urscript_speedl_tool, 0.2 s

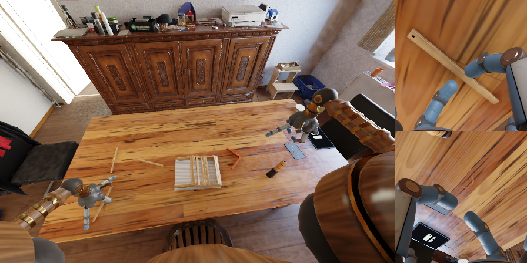R 555 669 491, 0 100 0, -6 0 100, 21, tips 0 -21 163, 146 0 158, 0 20 163, -146 0 158. L -596 963 197, 0 100 0, 98 0 -17, 22, tips 0 21 163, 146 0 157, 0 -21 163, -146 0 157. Base. Camera 987, 0 79 61, 100 0 0

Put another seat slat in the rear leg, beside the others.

speedl(in_tool([0.000, 0.000, 0.000, 0.00, 0.00, 0.00]), a=5) # right
rq_move(227) # right
set_thumb([0.000, 0.000, 0.000]) # right
set_index([0.000, 0.000, 0.000]) # right
set_middle([0.000, 0.000, 0.000]) # right
set_ring([0.000, 0.000, 0.000]) # right
speedl(in_tool([-0.029, -0.027, 0.059, 0.00, 0.00, 0.00]), a=5) # left
rq_move(225) # left
set_thumb([0.000, 0.000, 0.000]) # left
set_index([0.000, 0.000, 0.000]) # left
set_middle([0.000, 0.000, 0.000]) # left
set_ring([0.000, 0.000, 0.000]) # left
set_base([0.000, 0.000, 0.00])
